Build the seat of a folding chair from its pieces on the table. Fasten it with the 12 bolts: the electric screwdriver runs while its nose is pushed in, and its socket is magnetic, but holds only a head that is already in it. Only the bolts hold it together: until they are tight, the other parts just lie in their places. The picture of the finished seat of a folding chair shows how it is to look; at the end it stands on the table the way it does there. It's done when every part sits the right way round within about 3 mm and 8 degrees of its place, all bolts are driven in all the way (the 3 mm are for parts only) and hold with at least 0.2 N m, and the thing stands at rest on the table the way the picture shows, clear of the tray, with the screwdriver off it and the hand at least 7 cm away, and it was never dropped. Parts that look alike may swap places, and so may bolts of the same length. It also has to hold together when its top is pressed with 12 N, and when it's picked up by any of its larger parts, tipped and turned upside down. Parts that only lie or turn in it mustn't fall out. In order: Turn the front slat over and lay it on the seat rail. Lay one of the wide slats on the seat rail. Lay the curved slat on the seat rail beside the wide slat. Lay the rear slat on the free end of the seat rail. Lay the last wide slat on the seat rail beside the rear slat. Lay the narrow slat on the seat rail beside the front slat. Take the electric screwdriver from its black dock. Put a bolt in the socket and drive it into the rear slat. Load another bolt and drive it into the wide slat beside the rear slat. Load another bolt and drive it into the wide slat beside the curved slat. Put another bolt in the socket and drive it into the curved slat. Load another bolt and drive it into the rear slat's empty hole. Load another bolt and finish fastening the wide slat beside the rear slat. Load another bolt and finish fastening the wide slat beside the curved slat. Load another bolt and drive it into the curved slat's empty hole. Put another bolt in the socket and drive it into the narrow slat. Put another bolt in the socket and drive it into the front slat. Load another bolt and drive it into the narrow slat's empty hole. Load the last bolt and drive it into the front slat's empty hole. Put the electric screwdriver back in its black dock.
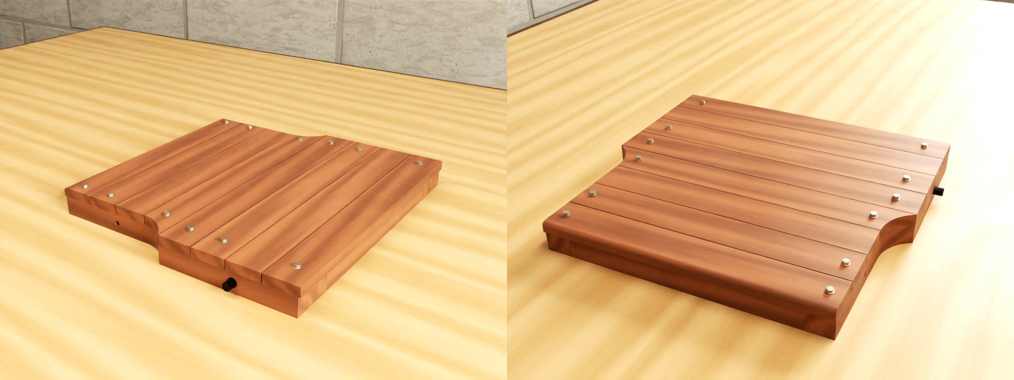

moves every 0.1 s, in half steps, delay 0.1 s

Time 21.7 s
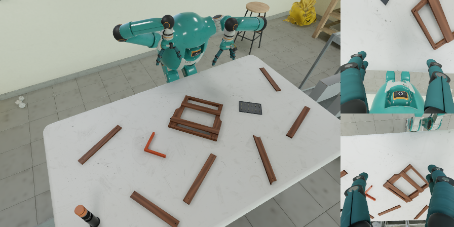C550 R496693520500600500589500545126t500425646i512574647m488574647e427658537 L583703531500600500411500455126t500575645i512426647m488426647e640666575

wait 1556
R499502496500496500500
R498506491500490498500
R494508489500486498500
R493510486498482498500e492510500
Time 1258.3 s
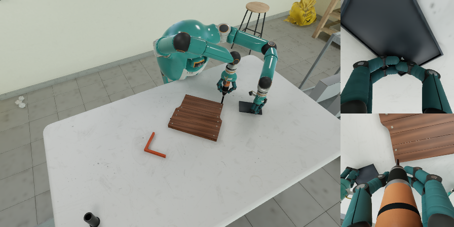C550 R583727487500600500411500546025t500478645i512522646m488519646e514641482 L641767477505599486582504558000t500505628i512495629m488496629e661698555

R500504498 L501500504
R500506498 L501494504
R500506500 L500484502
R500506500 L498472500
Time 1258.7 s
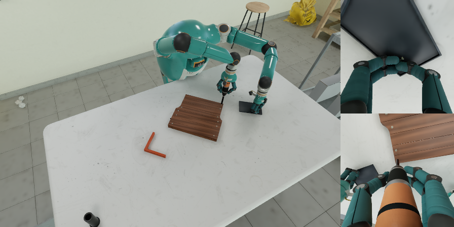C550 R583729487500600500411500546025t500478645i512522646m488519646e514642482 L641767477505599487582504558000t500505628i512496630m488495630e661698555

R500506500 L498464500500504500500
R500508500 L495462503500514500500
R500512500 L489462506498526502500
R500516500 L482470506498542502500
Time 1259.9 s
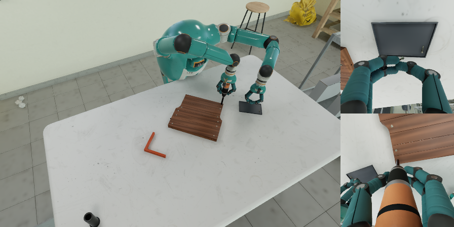C550 R584731487500600500411501546025t500479645i512522646m488519646e515643481 L628751482485597480592506462000t500505628i512496630m488495630e665692563

R498514500 L471490512484568501500
L471490512480568498500
L471490512480566498500
L471490512478566499500
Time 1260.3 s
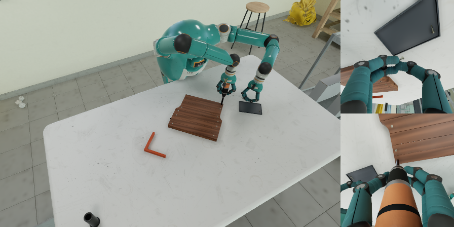C550 R584731487500600500411501546025t500479645i512522646m488519645e515643481 L621748485475594477562497421000t500505628i512496630m488495630e667693566

R500514500 L471490512476566499500
L473492511474564496500
L474492509472564496500
R498514500 L473494511470562496500e505502515
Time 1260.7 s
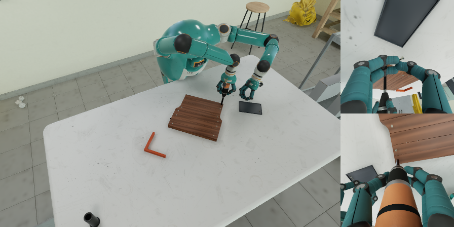C550 R584731487500600500411500546025t500479645i512522646m488519645e515643481 L615746487466590475518480404000t500505628i512496630m488495630e668695570

L473494511468562495500
R498514500 L473494511468562495500
L473494511466562495500
L471494510464560494500
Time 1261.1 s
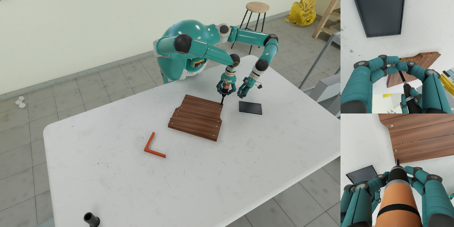C550 R584731487500600499411500546025t500479645i512522646m488519645e515643481 L608744490456586472473458413000t500505628i512496630m488495630e668696573

L471496510462558494500
L471496510460556493500
R498514500 L473496511460556493500
L473498511459556493500
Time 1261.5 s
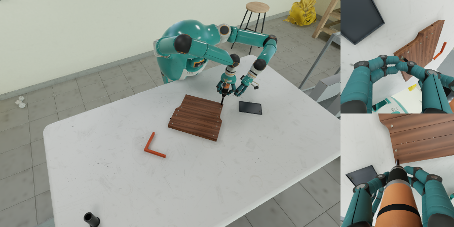C550 R584731487500600500411500546025t500479645i512522646m488519645e515643481 L602743492448580469440440448000t500505628i512496630m488495630e669700576

L473498513457554493500
R500514500 L471498512455552492500
L471498512455550492500e499514512
R498514500 L474500509459546493500
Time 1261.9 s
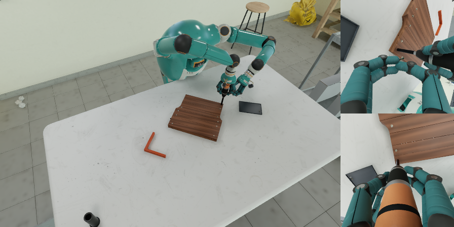C550 R584731487500600500411500546025t500479645i512522646m488519645e516643481 L595742495440572467424435496000t500505628i512496630m488495630e669704579

Rm500490497 L480500506466538495500
L485500505476526497500
R498514500 L491498504484516497500
L496500501492508498500
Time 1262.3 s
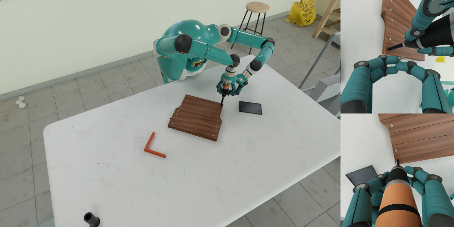C550 R584732487500600500411500546025t500479645i512522646m488519645e516643481 L591742496434567466425441529000t500505628i512496630m488495630e669707579

hold
R498514500
hold
hold
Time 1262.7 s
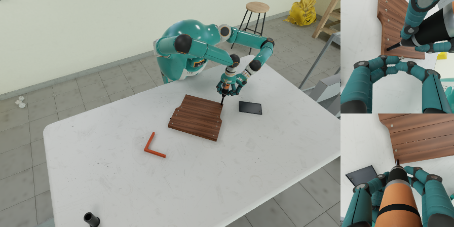C550 R584732487500600500411500546025t500479645i512522646m488519645e516643481 L591742496434567466425442533000t500505628i512496630m488495630e669707579

R498514500
hold
R498514500
hold
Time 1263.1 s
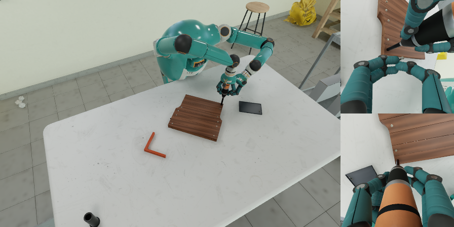C550 R584732487500600500411500546025t500479645i512522646m488519645e516643481 L591742496434567466425442532000t500505628i512496630m488495630e669707579

R498514500
hold
hold
hold
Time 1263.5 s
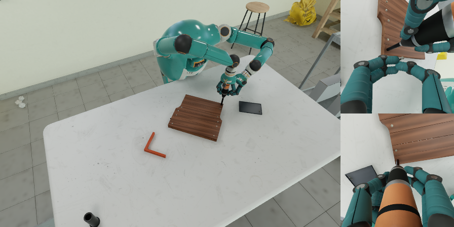C550 R584732487500600500411501546025t500479645i512522646m488519645e516643481 L591742496434567466425442532000t500505628i512496630m488495630e669707579

hold
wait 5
R498512500
R498506500502496500500
R498502500502494500500
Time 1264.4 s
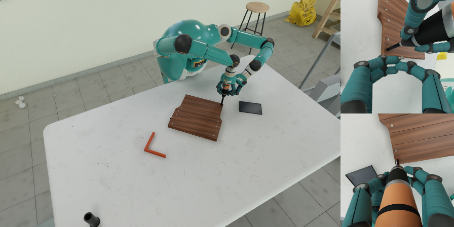C550 R584732487500600500411500546025t500479645i512522646m488519645e516643481 L591742496434567466425442532000t500505628i512496630m488495630e669707579

R500496502500496500500 L500500500
R500492502m500491497
R498490500
R498488500
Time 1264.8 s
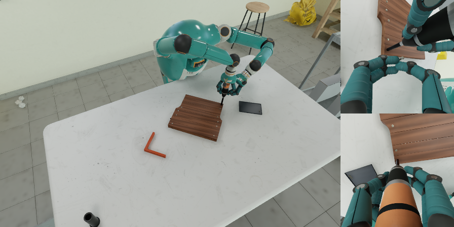C550 R583731487500600500410500544025t500478645i512522646m488519646e515643481 L591742496434567466425442532000t500505628i512496630m488495630e669707580

Rt500516494i500485495
Rt500515494
Rm500492497
hold
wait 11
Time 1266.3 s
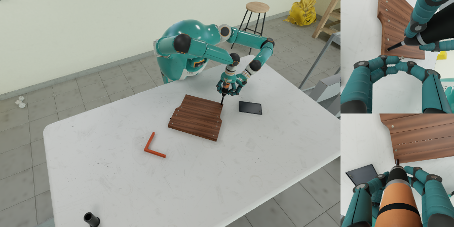C550 R583730487500600500410500544025t500478645i512522646m488519646e514642481 L591742496434567466425442532000t500505628i512496630m488495630e669707579

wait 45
R502492500
R500484500
R498472502
R496462501500498498500
R489448496504496491500
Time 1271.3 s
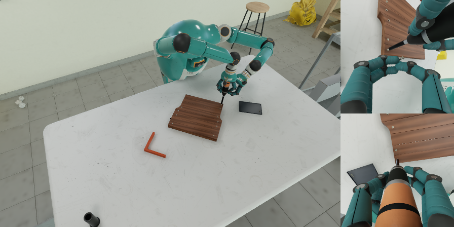C550 R583726487500600500410500544025t500478645i512522646m488519646e512640481 L591742496434567466425442532000t500505628i512496630m488495630e669707579

R475438491510494482500
R460436485515492470500
R447438482519488461500e361508472
R435442478521484451500
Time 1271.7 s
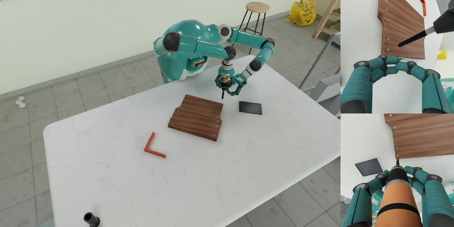C550 R577713485517598508409513539025t500478645i512522646m488519646e490640476 L591742496433567466425442532000t500505628i512496630m488495630e669707580

R432448475522484447500
R436456474519486451500
R447466478515488458500
R464476486511492470500
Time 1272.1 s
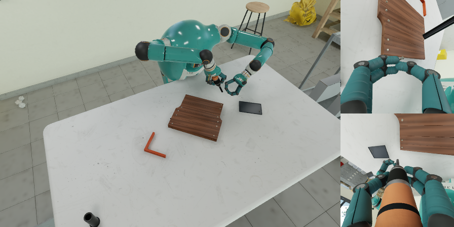C550 R564703481550583525415541533025t500478645i512522646m488519646e458652474 L591742496434567466425442532000t500505628i512496630m488495630e669707579

R477486493508496481500
R488492497504498491500
hold
hold
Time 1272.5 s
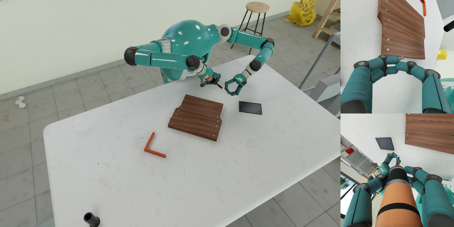C550 R560700479559575530420550533025t500478645i512522646m488519646e452655475 L591742496434567466425442532000t500505628i512496630m488495630e669707579

hold
hold
hold
hold
hold
hold
R500498500
hold
hold
hold
hold
hold
hold
hold
hold
hold
hold
hold
hold
hold
hold
hold
hold
hold
hold
hold
hold
hold
hold
hold
hold
Rm500492498
hold
hold
hold
Ri500486495
Rm500493497
hold
Rt500514495
hold
Rt500515494i500485495m500492497
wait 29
R502500500
R509508504
R519518508502500502500
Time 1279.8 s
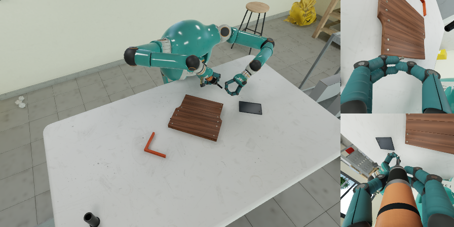C550 R561700479559575531420550533025t500478645i512522646m488519646e453655475 L591742496434567466425442532000t500505628i512496630m488495630e669707579

R530532513502502502500t500516494e531494488
R537542516502504502500
R537542518503504503500
R533538517
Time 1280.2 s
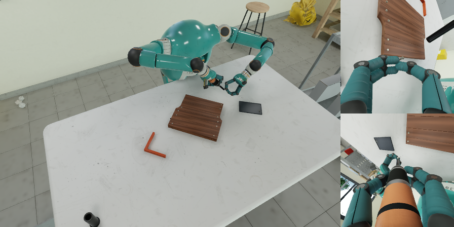C550 R567708482558575531419548535025t500478645i512522646m488519646e461655472 L591742496434567466425442532000t500505628i512496630m488495630e669707579

R524526513t500515494
R514518509m500492498
R509508506
R503502503 L500498500
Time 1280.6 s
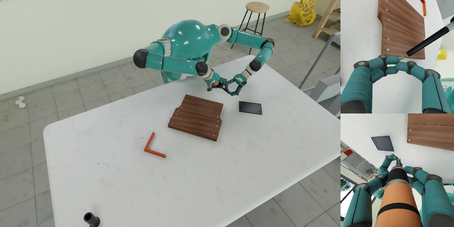C550 R572714485558575531419547536025t500478645i512522646m488519646e465656470 L591742496434567466425442532000t500505628i512496630m488495630e669707579

R502500500
R500500500i500486495
Rm500493497
Rt500514494
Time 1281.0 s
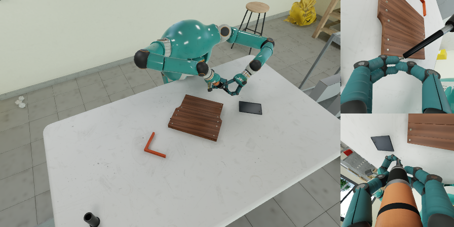C550 R573714485558575531419547536025t500479645i512522646m488519646e465656470 L591742496434567466425442532000t500505628i512496630m488495630e669707579

hold
Rt500515494
Rt500516493i500484495m500491497
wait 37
R500502502
R501506504
R501506504
R502500500
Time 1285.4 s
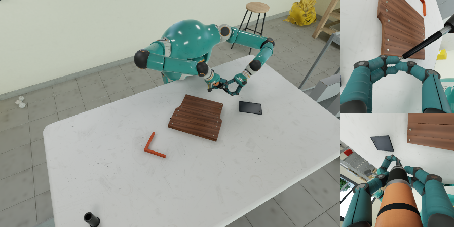C550 R573715486558575531419547536025t500479645i512522646m488519646e465656470 L591742496434567466425442532000t500505628i512496630m488495630e669707579

Lt500498499i500502499m500502499
Lt500497499i500503499
Lt500497498m500503499
Lt500496498
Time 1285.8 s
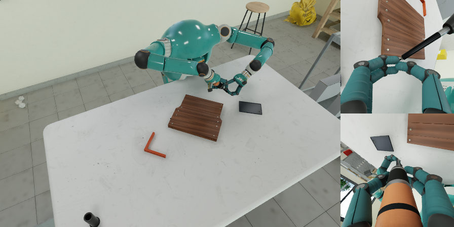C550 R573715486558575531419547536025t500479645i512522646m488519646e466656470 L591742496434567466425442532000t500505629i512496630m488496630e669707580

Li500504498
hold
hold
hold
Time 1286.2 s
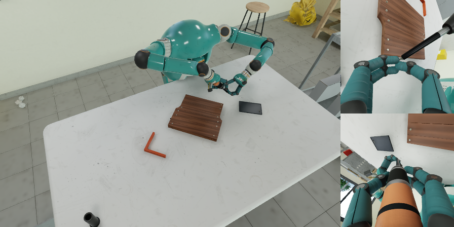C550 R573715486558575531419547536025t500479645i512522646m488519646e466656470 L591742496434567466425442532000t500505629i512496630m488496630e669707580

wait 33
Rt500516494
hold
hold
hold
hold
R498496500
hold
R498496500
R498496500
hold
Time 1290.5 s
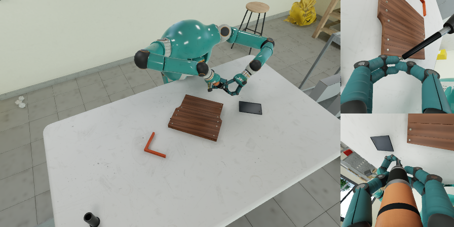C550 R573715486558575531419547536025t500479645i512522646m488519646e465656470 L591742496434567466425442532000t500505629i512496630m488496630e669707579

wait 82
Ri500484494
hold
hold
hold
R500502502
R501506504
R503506503
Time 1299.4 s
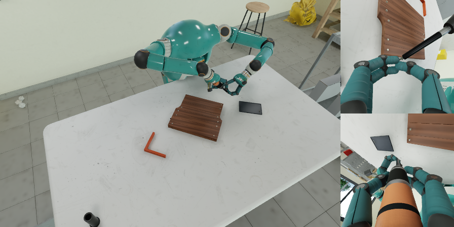C550 R573715486558575531419547536025t500479645i512522646m488519646e466656470 L591742496434567466425442532000t500505629i512496630m488496630e669707579

hold
hold
Lt500498499i500502499m500501500
hold
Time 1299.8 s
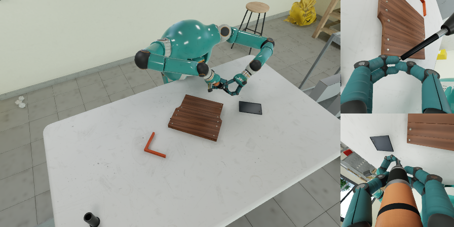C550 R573716486558575531419547536025t500478645i512522646m488519646e466656469 L591742496434567466425442532000t500505629i512496630m488496630e669707580

hold
Lm500502499
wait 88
L500502500
Lt500500499i500501499m500500499
Lt500503500i500497500m500497500
Lt500506500i500495500m500494500
Lt500506501i500494501m500495501
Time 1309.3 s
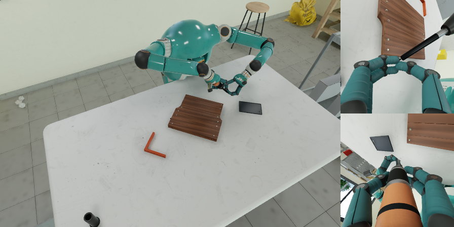C550 R573716486558575531419547536025t500478645i512522646m488519646e466656469 L591742496434567466425442532000t500506629i512495630m488495630e669707580

hold
Lt500501500i500498500
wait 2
R498496500500500502500 L503496503
R495492497499500504500 L507492506500500498500
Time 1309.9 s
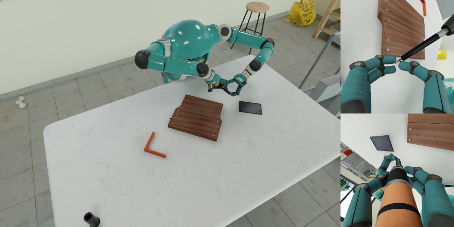C550 R573716486558575531419547536025t500478645i512522646m488519646e466656469 L591742496434567466425442532004t500511629i512490630m488491631e669707580

R491490496496500509500 L518490504503500495500
R485488495490500516500 L531490499506498491500
R481488494484498527500e525456516 L548494494511494486500
R477488491480498537500 L559502490517492479500
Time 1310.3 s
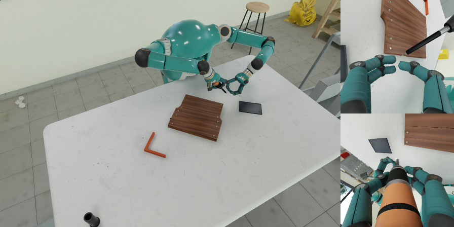C550 R570714485551582528415541534025t500478645i512522646m488519646e468651471 L596740496437571468422445530004t500511629i512490630m488491631e669703580

R475490491474498545500 L571512483520490472500
R473492492471496551500 L577520474524488464500
R477492493473496547500 L582526471525486462500
R481494492477498540500e559478513 L584532469525484462500
